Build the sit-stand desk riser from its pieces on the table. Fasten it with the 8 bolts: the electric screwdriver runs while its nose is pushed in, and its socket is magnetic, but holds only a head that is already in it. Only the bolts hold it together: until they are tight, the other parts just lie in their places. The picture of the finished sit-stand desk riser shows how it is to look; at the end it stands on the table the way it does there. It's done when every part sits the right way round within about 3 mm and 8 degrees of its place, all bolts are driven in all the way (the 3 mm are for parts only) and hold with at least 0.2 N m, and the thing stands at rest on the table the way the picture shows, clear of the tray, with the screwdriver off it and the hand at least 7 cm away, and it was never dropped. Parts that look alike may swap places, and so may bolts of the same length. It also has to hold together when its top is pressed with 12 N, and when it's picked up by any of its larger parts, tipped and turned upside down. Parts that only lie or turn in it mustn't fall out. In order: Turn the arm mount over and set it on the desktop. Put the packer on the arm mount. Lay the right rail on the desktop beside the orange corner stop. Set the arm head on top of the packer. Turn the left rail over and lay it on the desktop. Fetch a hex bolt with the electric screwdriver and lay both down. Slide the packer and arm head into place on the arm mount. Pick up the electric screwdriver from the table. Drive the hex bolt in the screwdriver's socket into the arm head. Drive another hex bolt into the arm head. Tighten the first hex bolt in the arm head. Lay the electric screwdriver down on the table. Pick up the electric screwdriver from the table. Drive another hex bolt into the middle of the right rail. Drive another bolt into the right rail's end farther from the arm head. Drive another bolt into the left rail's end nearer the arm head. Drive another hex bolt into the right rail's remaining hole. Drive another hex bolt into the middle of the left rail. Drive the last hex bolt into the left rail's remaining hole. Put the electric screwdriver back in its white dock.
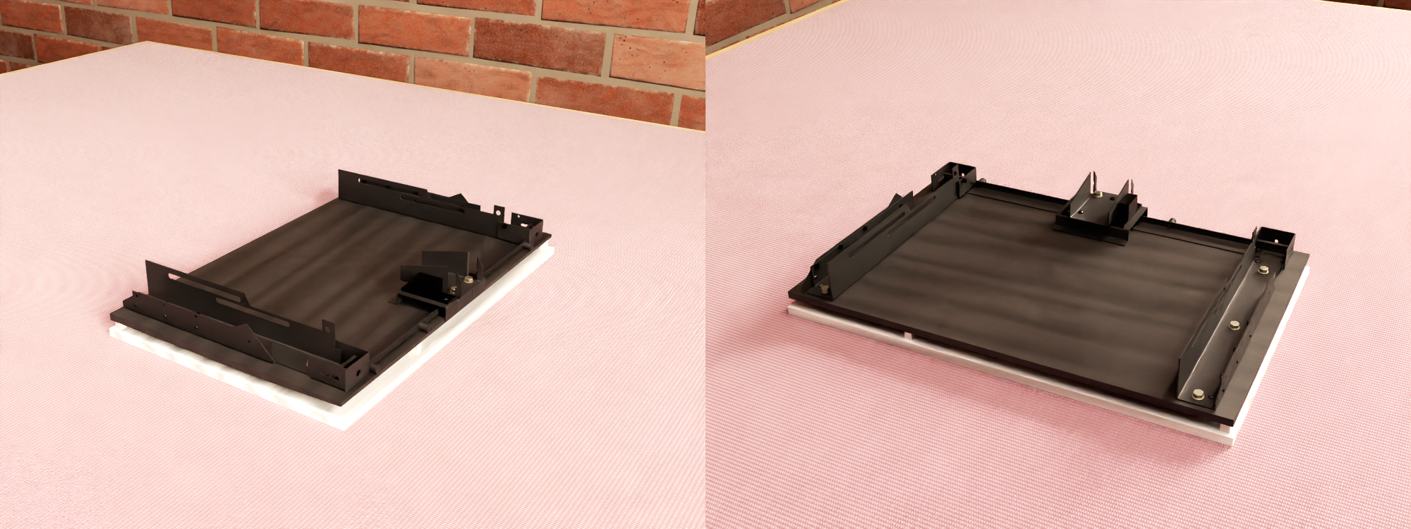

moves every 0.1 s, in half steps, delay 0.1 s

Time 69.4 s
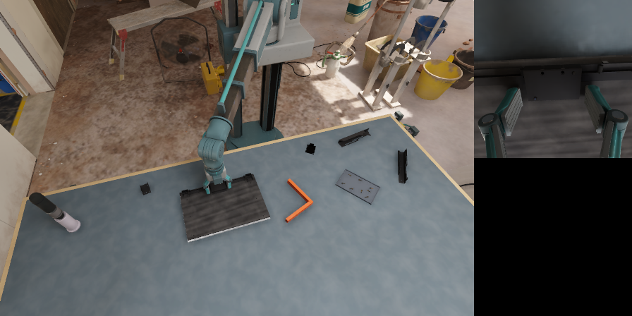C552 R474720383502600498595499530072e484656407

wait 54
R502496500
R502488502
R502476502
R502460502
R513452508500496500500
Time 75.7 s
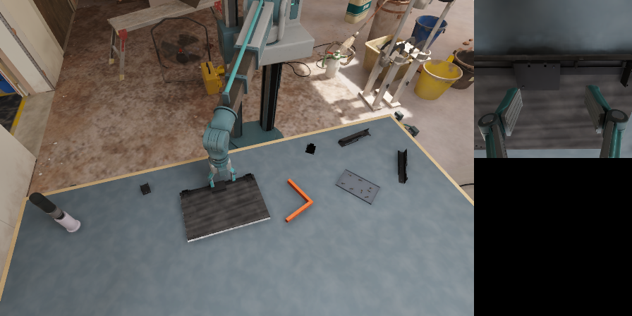C552 R481711387502600498594499535072e488649410

R609494567500470502500
R609496569502470502494
R611496569502470500500
R615494566502470500500
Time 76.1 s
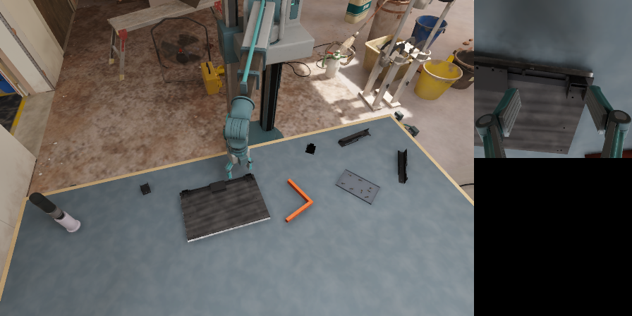C552 R497710397500600498587500549072e502647420

R618492564502470500500
R620492561500470500500
R620492563500470500500
R620492563502470500500
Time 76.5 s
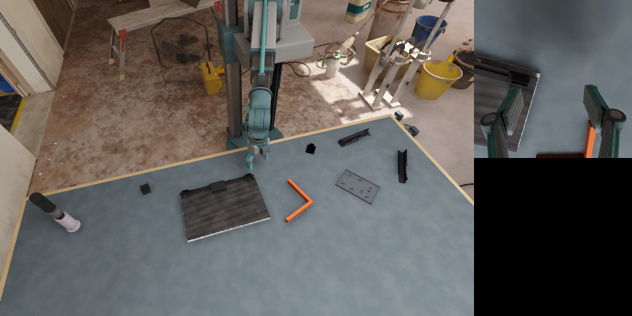C552 R515709407500600499578500563070e518646430

R621494565502470500503
R619496566502470500500
R619496568502470500500
R617496570502470500495
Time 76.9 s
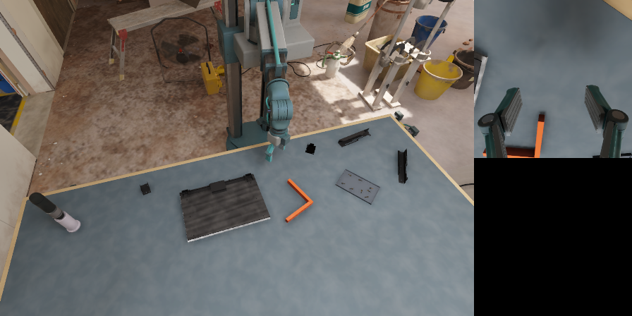C552 R534708416500600500566500575073e534645440

R617496570502470500500
R618496572502470500494
R619494570502470500500
R617494568502470500500
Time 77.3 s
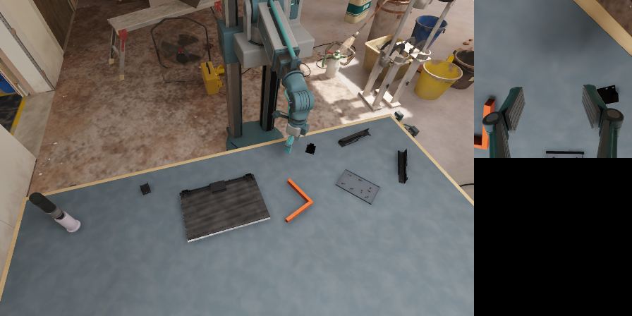C552 R552707427499600500553500585067e549644450

R612494565502472500500
R597494557502474500500
R575496544502480500500
R551498529502486498503
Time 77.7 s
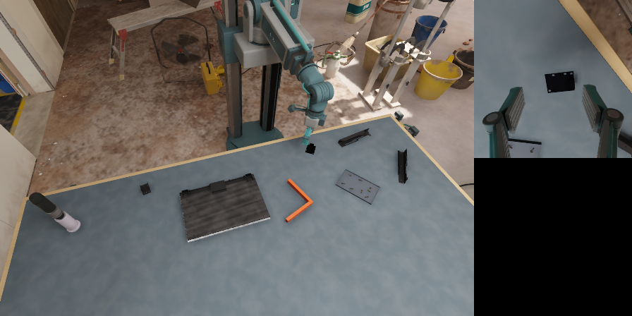C552 R570706436498600501540500592067e563643459

R529500516500494498503
R513500506500498498503
R505500503
R500500500500500500496
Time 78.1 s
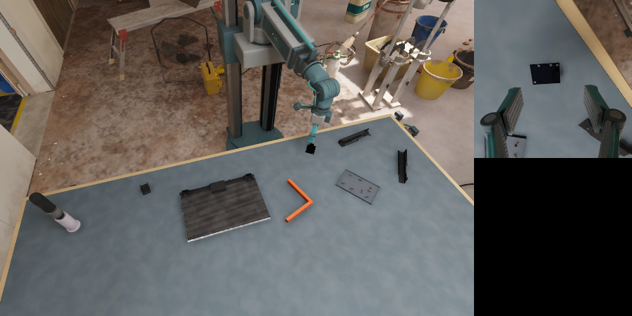C552 R574706439499600501536500593070e568643462

R500500500
hold
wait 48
R500504500500500500491
R502514500500498500500
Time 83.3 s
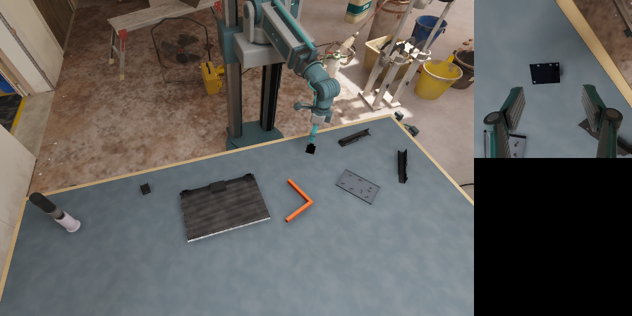C552 R574706439499600501536500593066e568643462

R506528501500498500469
R511550505500496500500
R513566506500496500484
R511566505500496500500
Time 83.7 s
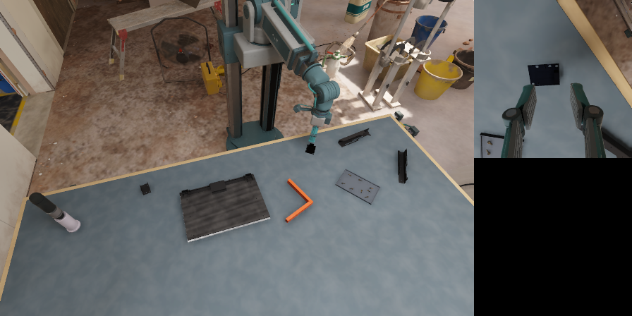C552 R575710439499600501535500594034e569646462

R507558503
R504546501
R504536501
R502526502
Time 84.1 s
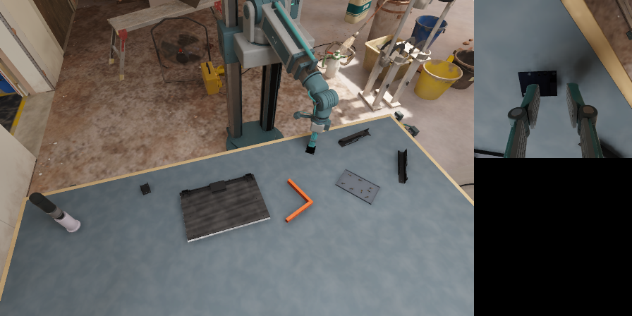C552 R577719439498600501533500594031e570654462

R502516502
R500508500
hold
R500502500
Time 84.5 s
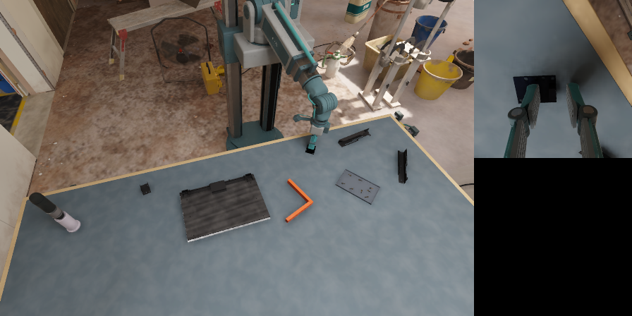C552 R577723439499600501533500594031e571657462

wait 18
R500500500500500500468
hold
hold
hold
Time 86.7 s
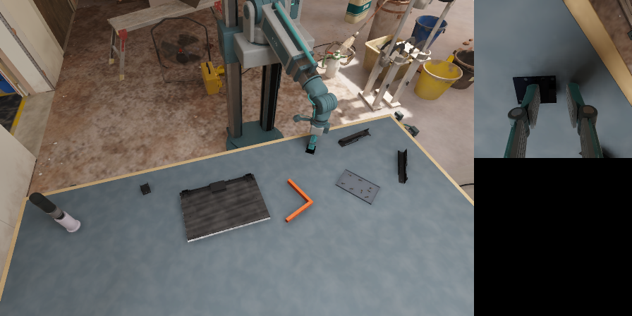C552 R577723439499600501533500594028e571657462

hold
hold
hold
hold
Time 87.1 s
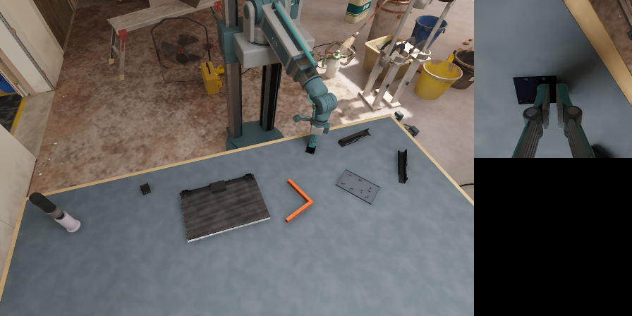C552 R577723439499600501533500594007e571657462

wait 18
R500492500
R500474500
R496454499
R482436490500504500500
R460432477500510500500
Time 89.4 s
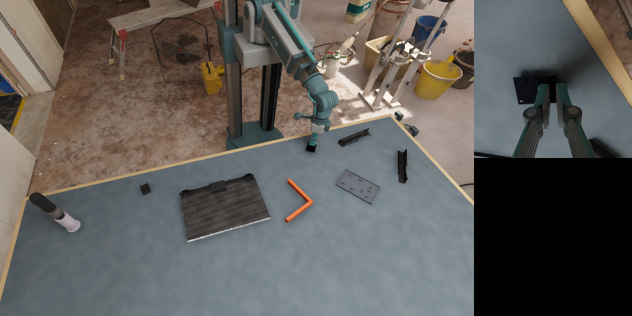C552 R576717439499600501534500594007e570652462

R432448461500518500500
R408468451500526500500
R397484442500530500500
R392490435500532500500
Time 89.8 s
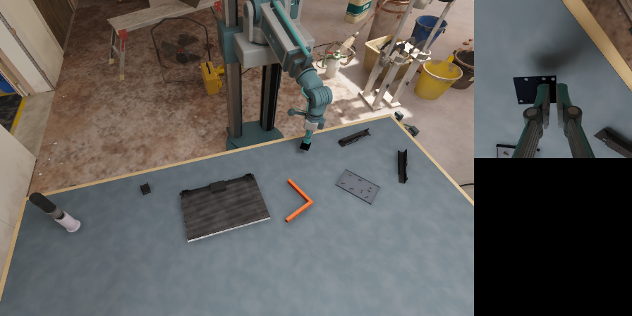C552 R566711434499600501543499590007e563647458

R387490430500530502500
R382488428500530502500
R379484431500530502500
R379484435498532502500
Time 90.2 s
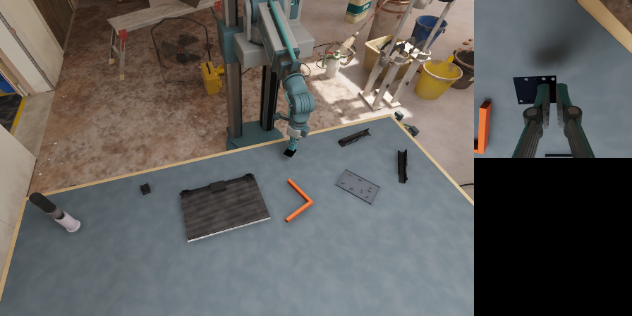C552 R549709424500600502557499582007e549646449

R380484437498532502500
R380486439500532502500
R380488437500532500500
R380488437500532500500
